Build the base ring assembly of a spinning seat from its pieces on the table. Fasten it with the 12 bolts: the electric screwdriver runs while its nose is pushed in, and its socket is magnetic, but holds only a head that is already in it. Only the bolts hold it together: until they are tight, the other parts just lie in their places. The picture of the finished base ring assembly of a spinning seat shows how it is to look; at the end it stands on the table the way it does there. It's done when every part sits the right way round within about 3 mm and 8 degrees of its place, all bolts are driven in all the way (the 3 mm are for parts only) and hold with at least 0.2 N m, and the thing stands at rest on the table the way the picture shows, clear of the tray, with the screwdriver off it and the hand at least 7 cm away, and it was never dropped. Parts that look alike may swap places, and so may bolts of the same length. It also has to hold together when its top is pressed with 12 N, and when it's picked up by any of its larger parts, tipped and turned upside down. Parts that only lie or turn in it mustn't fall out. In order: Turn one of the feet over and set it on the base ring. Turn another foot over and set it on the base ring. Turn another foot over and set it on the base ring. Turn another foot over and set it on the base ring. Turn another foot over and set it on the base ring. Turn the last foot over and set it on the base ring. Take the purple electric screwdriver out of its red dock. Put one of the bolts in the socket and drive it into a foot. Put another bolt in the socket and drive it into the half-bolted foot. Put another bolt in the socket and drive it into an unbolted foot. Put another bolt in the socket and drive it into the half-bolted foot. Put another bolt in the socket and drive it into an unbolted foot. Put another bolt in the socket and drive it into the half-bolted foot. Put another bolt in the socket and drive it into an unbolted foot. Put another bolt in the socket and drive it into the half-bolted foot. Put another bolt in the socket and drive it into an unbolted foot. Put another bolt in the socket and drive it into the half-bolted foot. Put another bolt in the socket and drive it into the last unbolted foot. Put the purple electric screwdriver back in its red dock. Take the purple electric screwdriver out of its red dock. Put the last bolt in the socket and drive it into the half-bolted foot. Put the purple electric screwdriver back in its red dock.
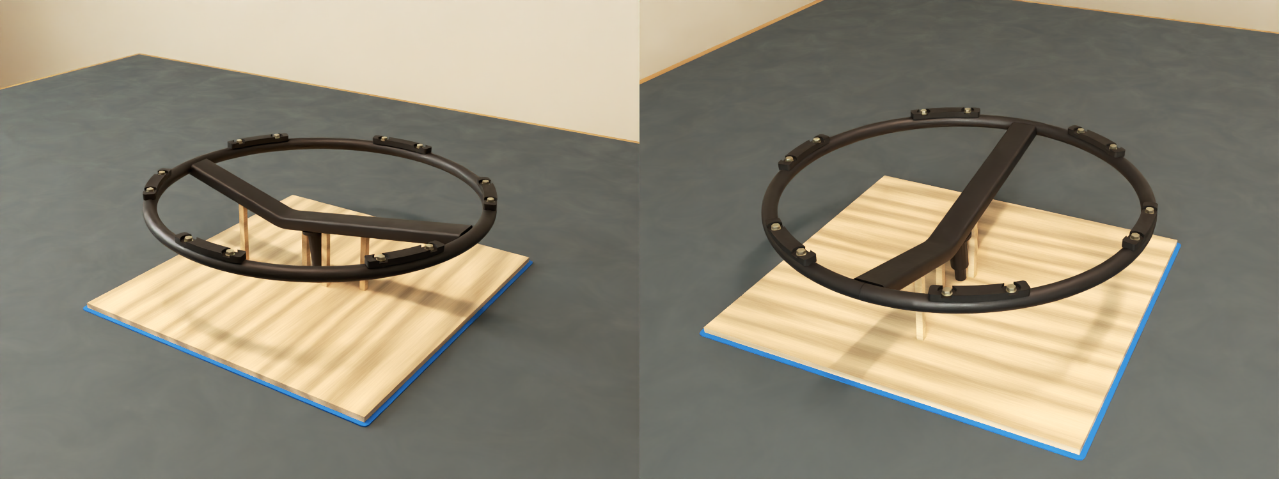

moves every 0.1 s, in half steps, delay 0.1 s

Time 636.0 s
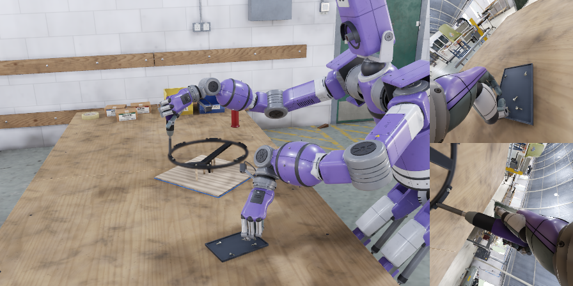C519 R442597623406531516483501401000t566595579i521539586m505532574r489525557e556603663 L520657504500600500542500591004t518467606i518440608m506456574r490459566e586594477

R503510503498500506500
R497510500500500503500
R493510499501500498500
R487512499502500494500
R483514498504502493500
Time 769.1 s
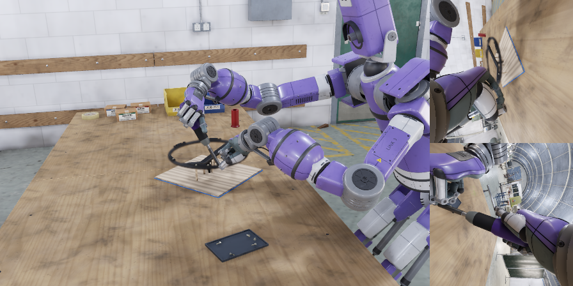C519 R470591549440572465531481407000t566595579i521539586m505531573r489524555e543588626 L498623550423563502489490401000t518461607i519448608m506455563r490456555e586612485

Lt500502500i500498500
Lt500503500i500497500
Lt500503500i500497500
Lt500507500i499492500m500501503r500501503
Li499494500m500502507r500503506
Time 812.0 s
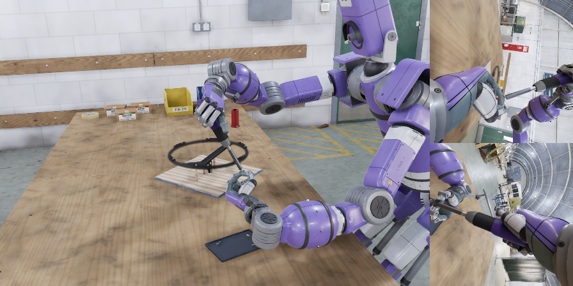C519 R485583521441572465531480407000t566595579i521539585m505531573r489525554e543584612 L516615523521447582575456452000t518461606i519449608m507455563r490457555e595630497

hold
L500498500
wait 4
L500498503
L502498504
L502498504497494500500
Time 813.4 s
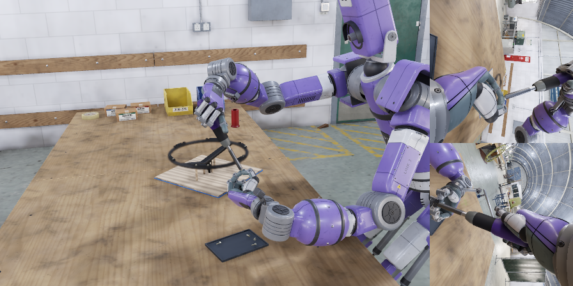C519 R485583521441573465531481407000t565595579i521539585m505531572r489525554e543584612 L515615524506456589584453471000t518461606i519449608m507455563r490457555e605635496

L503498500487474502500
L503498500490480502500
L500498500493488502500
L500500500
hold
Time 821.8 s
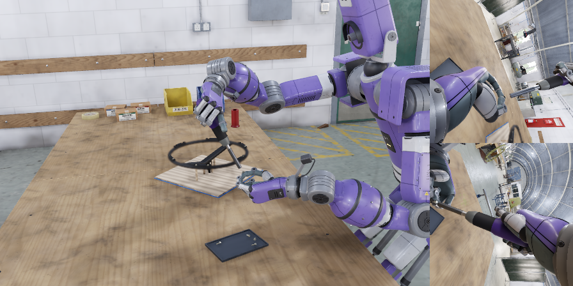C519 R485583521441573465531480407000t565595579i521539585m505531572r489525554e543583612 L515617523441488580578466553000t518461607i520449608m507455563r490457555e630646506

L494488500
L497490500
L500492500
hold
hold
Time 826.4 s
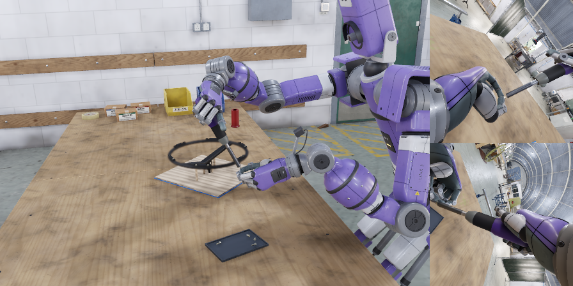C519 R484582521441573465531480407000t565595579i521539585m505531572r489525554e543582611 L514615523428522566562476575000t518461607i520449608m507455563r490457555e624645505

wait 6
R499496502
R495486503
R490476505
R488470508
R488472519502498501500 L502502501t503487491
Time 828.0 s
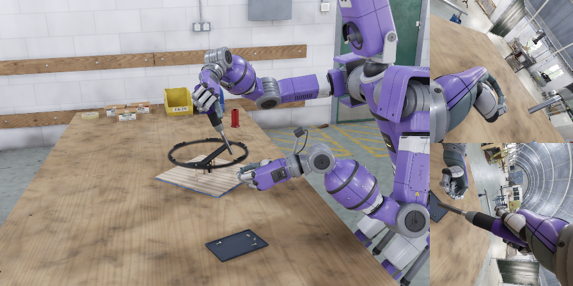C519 R482576540435566462538485409000t565595579i521539585m505531572r489525554e542584627 L514616523428522566562476575000t519461607i519449608m507455563r490457555e624645505

R511504606502490515500 Li502510494
R511506608502490515500
R510506613502490515500
R510506610502490515500
R508504609502490515500e535516581 Lt501486490
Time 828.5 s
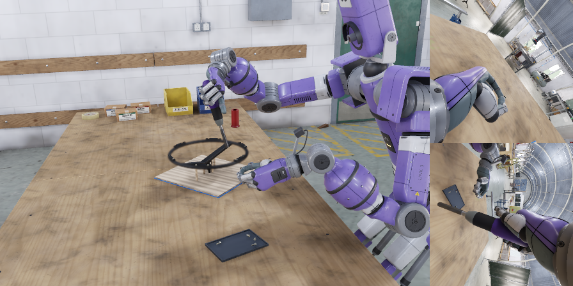C519 R485577568429556457547493412000t565595579i521539585m505531572r489525554e548592649 L514616523428522566562476575000t519461607i519450608m507455563r490457555e624645505

R510504607502490515500
R511502608502492515500
R510504610502490515500 L500500500
R510504607502490515500
R511506603502492515500
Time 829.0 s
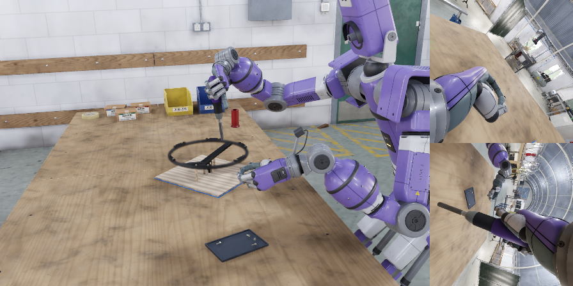C519 R487578595425545452555501416000t565595579i521539585m505531572r489525554e558596667 L514616523428522566562476575000t519461607i519449608m507455563r490457555e624645505

R511504587502494513500
R507500565502494510500
R504498535
R501498514
hold
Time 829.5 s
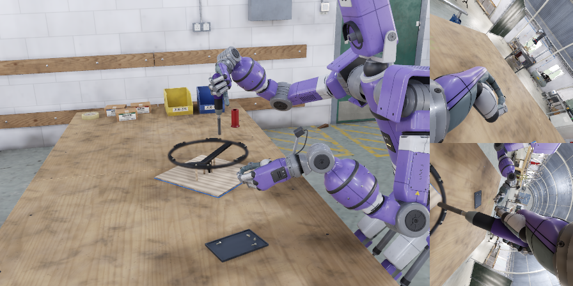C519 R488578609424540449558506418000t565595579i521539585m505531572r489525554e564597674 L514616523428522566562476575000t519461607i519449608m507455563r490457555e624645505

hold
L500500500
R500500500
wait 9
L500504497496504499500t500486490
L498510493489510498500
L496520486479520497500
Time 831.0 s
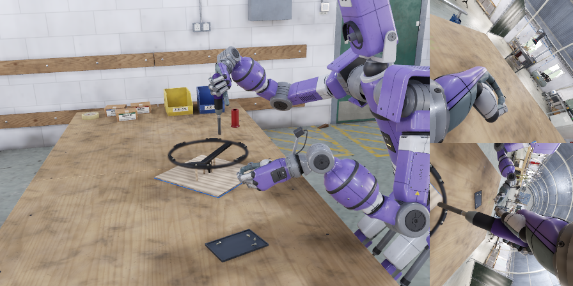C519 R488578609424540449557506418000t565595579i521539585m505531572r489525554e564597674 L514616523430524567563478574000t519461607i519449608m507455563r490457555e624644502

L493532478467532495500
L491542471456540493500
L490546469451544492500
L490548469451544492500
L488548468450546493500
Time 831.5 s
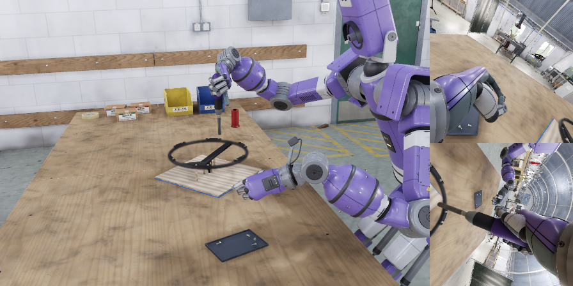C519 R488578609424540449557506418000t565595579i521539585m505531572r489525554e564597674 L512627517454552572583496556000t519461607i519449608m507455563r490457555e623630479

L488548468448546492500
L488546471450544490500
L488548474451544492500
L490550475450546493500
L490550475448546492500
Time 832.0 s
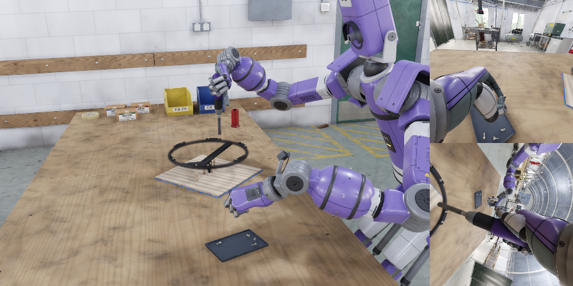C519 R488578609424540449557506418000t565595579i521539585m505531572r489525554e564597674 L510641509485583554598507518000t519461607i519449608m507455563r490457555e613618471

L490548478448546492500
L492546482458538493500
L493544486469528496500
L497542492480516498500
L500538497490508499500
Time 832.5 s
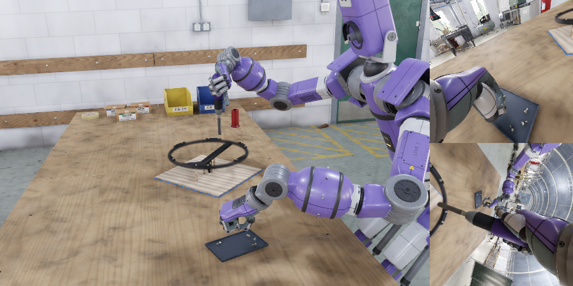C519 R488578609424540449557506418000t565595579i521539585m505531572r489525554e564597674 L509654503503597523599501483000t519461607i519449608m507455563r490457555e604615473

L501532498
L500526500
L500516500
L500508500
hold
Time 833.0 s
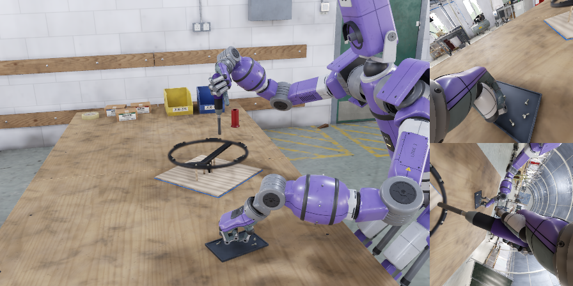C519 R488578609424540449557506418000t565595579i521539585m505531572r489525554e564597674 L509660503503598521598500481000t519461607i519449608m507455563r490457555e604617474

hold
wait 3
Li502510495
hold
hold
hold
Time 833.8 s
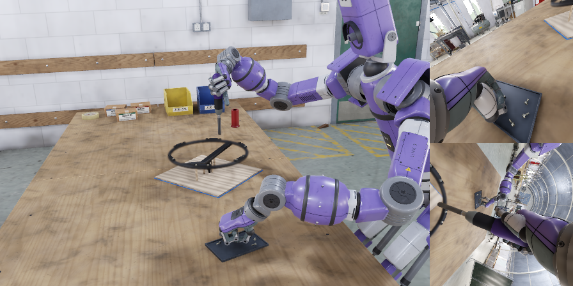C519 R488578609424540449557506418000t565595579i521539585m505531572r489525554e564597674 L509661503503598521598501482000t519461607i519450608m507455563r490457555e604617474

hold
Lt500489492i501508496
Lt500495497i501503498
Lt500501500i499500500
Lt500505501i497494501m500501503r500501503
Lt500510502i498489500m500501506r500503506
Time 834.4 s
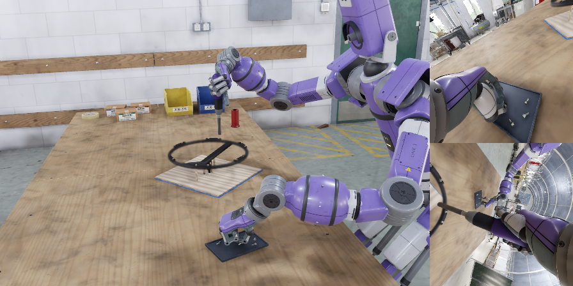C519 R488578609424540449557506418000t565595579i521539585m505531572r489525554e564597674 L509661503503598521598501482000t518460606i520450608m507455563r490457556e604617474

Lt500508500i499489499r500503507
Lt500503499m500502505r500501506
Lt500500499m499500506r500500504
Lr500500503
hold
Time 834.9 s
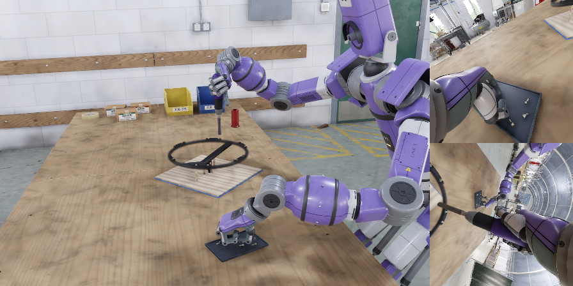C519 R488578609424540449557506418000t565595579i521539585m505531572r489525554e564597674 L509661503503598521598501482005t518468606i518438608m506457572r490460564e604617474

hold
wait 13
L500496500
L500486500
L503476500500498500500t500498500i500502500
L506468500500488500500t500497499i500503499
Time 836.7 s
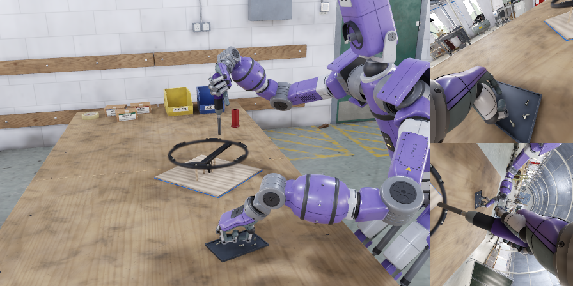C519 R488578609424540449557506418000t565595579i521539585m505531572r489525554e564597674 L509659503503598521598501482006t518468606i518438608m506456574r490460566e604616474

L509468502503474500500t501493497i501507497m500500497r500500497
L513482503506454502500t501489495i502510495
L519494503507438504500t501491496i501508496m501500497r500500497
L520500507507432504500t499505503i498495503m500500502r500500503
L519500509509430505500i498493504
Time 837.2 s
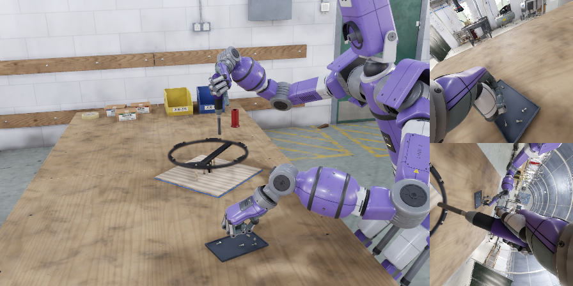C519 R488578609424540449558506418000t565595579i521539585m505531572r489525554e564597674 L512654503492597524597502524000t518459603i519445605m506456571r490460563e611619473

L516500509509430505500
R502498501502500501500 L516500506507428504500t500503501m500500502
L514498505506428505500
L513496503506430505500e485536551
L511496502506430505500
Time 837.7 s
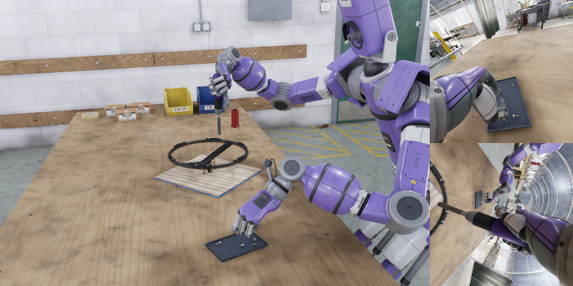C519 R488578609423540449557507418000t565595579i521539585m505531572r489525554e564597674 L516653505472594520565503576003t518466606i518439608m506456574r490460566e612630483

L508494499506430505500
L506494500505430507500
L504496498503432505500e460516561
L503508500503436505500
L501518498502448504500
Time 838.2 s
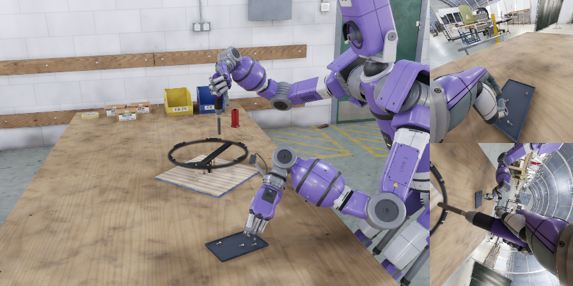C519 R488578609423540450557507418000t565595579i521539585m505531572r489525554e564597674 L517652503459591503510501600003t518466606i518439608m506456574r490460566e604636498

L501528498502470501500
L501528498
L501520498
hold
hold
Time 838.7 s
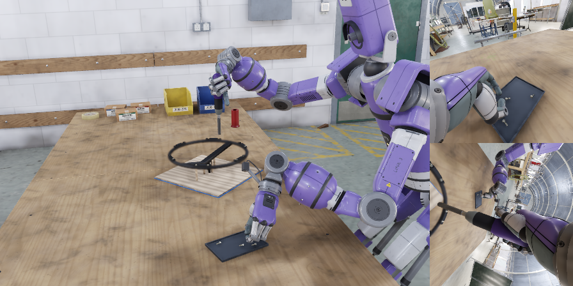C519 R488578609423540449557507418000t565595579i521539585m505531572r489525554e564597674 L517657503458591498496500600003t518466606i518439608m506456574r490460566e603637503

hold
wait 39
Le498496490
Le492482466
L500498500e484464443
Le479454436
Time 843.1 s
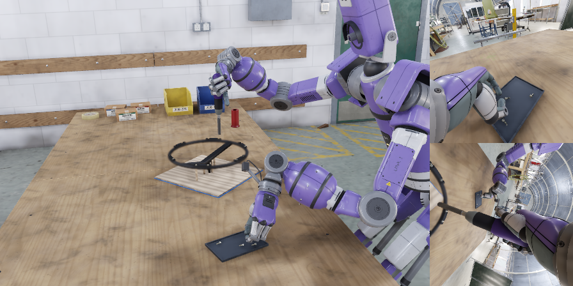C519 R488578609423540449557507418000t565595579i521539585m505531572r489525554e564597674 L517657503458591498497500600003t518466606i518439608m506456574r490460566e601634497

L500500500e476448439
Le477444445
Le475442449
Le476440455
Le473440461
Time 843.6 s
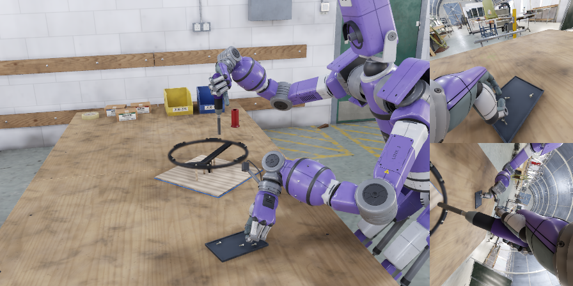C519 R488578609423540449557507418000t565595579i521539585m505531572r489525554e564597674 L517657503458591498496500600003t518466606i518439608m506456574r490460566e595620483

Le474438466
Le473438471
Le473438476
Re502494504 L501500498e481452486
hold
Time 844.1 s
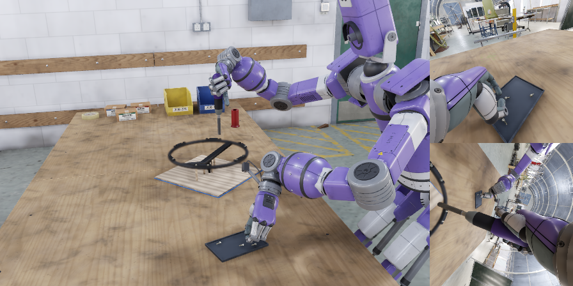C519 R488578609423540449557507418000t565595579i521539585m505531572r489525554e564596674 L517657503458591498496500600003t518466606i518439608m506456574r490460566e588605477

hold
R500500500
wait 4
L499500502t500498500i500502500
L487500502500502494500t500495500i501505500
L473500503500504484500
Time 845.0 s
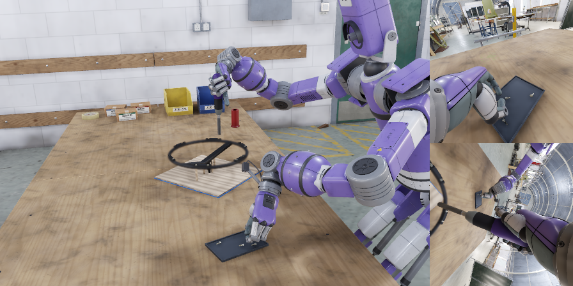C519 R488578609423540449557507418000t565595579i521539585m505531572r489525554e564596674 L517657503458591499497500600003t518466606i518440608m506456574r490460566e588604477

L444504504499510467500i501505500
L418508505498514453500i500505500
L412508506500516452500i500505500e418468587
L424508505500514457500t500497500
L451510502498510472500t500496500
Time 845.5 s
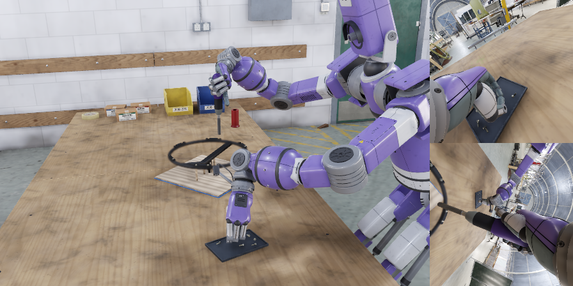C519 R488578609423540450557507418000t565595579i521539585m505531572r489525554e564596674 L501659504490599501507500600000t518461606i519448608m506456574r490460566e571598495

L476514503499506486500t500500499
L494516500t500497498i501505497m500500499r500500499
L501514498500500500500t501493495i502509494m500500497r500500497
L508508499t502488493i503512492m500500497
L516504500t502488493m500500497r500500497
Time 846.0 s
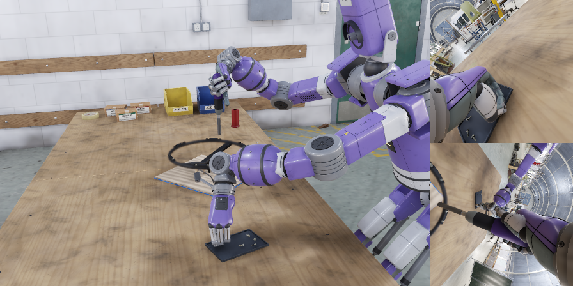C519 R488578609423540449557507418000t565595579i521539585m505531572r489525554e564596674 L497662504500600501510499600000t517460606i519450607m506456572r490460564e568598501

L523504499m500500497r500500497
L523504499m500500497
L523504499m500500497r500500497
L520502499m500500497r500499497
L514492496m500500497
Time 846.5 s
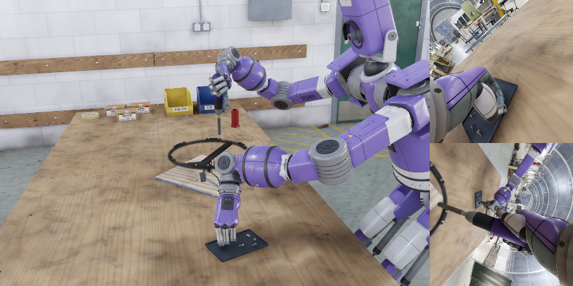C519 R488578609423539449557507418000t565595579i521539585m505531572r489525554e564596674 L501662504500600501510500599000t518460606i519450607m506456568r490460560e571600496

L508480497m500500497r500499497
L518470497m500500497
L535470496m500499498r500499498
L539476495r500499499e519490461
L531482495m500499499r500499499
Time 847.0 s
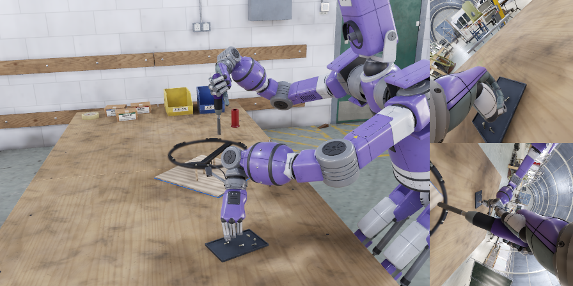C519 R488578609423539449558507418000t565595579i521539585m505531572r489525554e564596674 L507657504500600501510499599000t517460606i519450607m507456563r490458556e574598489

L518490497
Lr500499500
hold
hold
hold
hold
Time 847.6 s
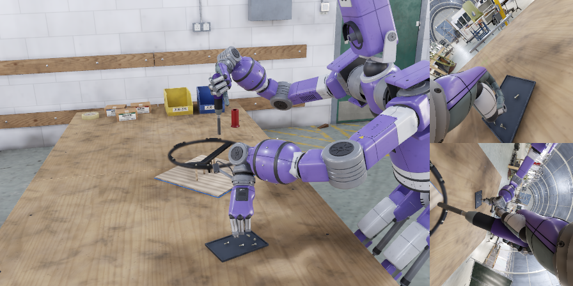C519 R488578609423540449557507418000t565595579i521539585m505531572r489525554e564596674 L510655503500600501510499600000t517460606i519450607m507455563r490457556e575597487

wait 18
L497500500500498500500i502510493
L486506501500494500500t501494496i501504496m500501503r500502503
L475514502500488500500t500503500i499494500m500501504r500503507
L465522504498482499500t500507501i498489501m500501508r500500507
L465526504497482500500r500501507
L478524504499488502500
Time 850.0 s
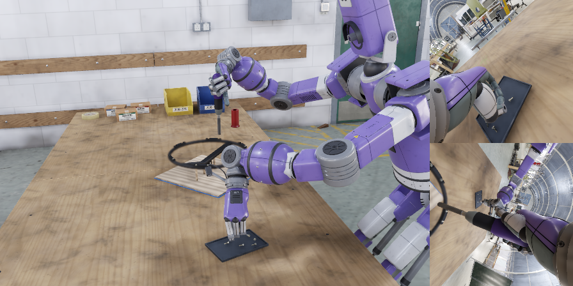C519 R488578609423540450557507418000t565595579i521539585m505531572r489525554e564596674 L505658503501600500500500600000t518464606i518442608m507456569r490458563e570599496

L493520502t500502500m500500502
L500512500m500500502
Lm500500502
L500500500m500500502
hold
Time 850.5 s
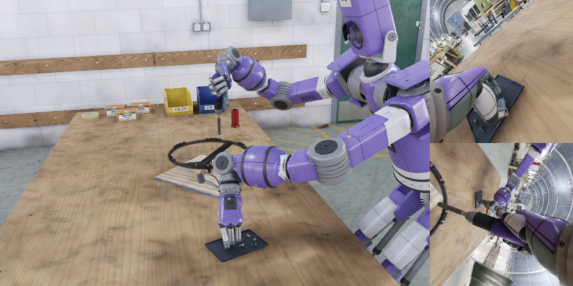C519 R488578609423540449557507418000t565595579i521539585m505531572r489525554e564596674 L503662504500600500496500600004t517467607i518439608m507457574r490460566e569600498

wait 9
L500502500
hold
L500504500
L500504500
L500504500
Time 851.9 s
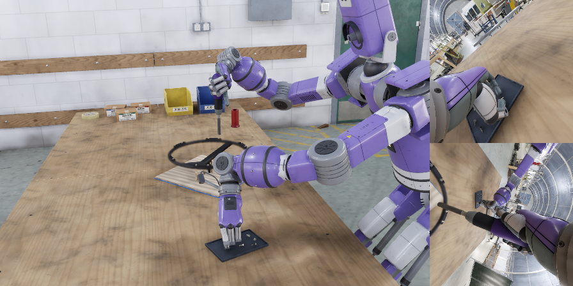C519 R488578609423540449557507418000t565595579i521539585m505531572r489525554e564596674 L503662504500600500496500600004t517467607i518439608m507457574r490460566e569600499

L500504500
hold
L500500500
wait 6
L502500501
L502502501
hold
Lt500498500i500502500
L500502500t500495500i501505500
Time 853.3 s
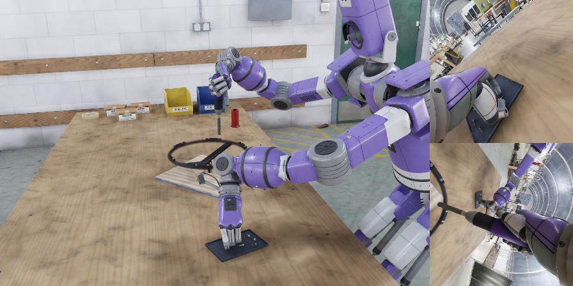C519 R488578609423540449557507418000t565595579i521539585m505531572r489525554e564596674 L503663504500600500496500600004t517467607i518439608m507457574r490460566e570600499

hold
Li500505500
Li500504501
Lt500499500i500504501
Lt500498500i500504500
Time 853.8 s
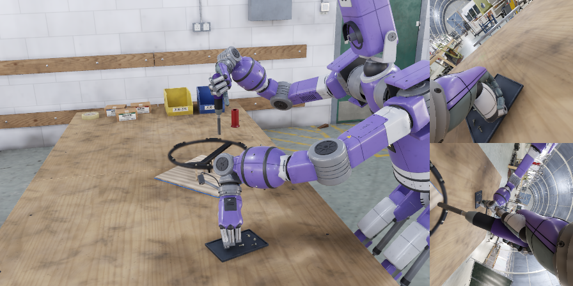C519 R488578609423540449557507418000t565595579i521539585m505531572r489525554e564596674 L503663504500600500496500600000t517462607i519446608m507457574r490460566e569600499

Lt500496500
Lt500496500i500502500
Lt500499499i500502499
L500500500t501498497i501504497m500500499r500500498
L500494500m500500497r500500497
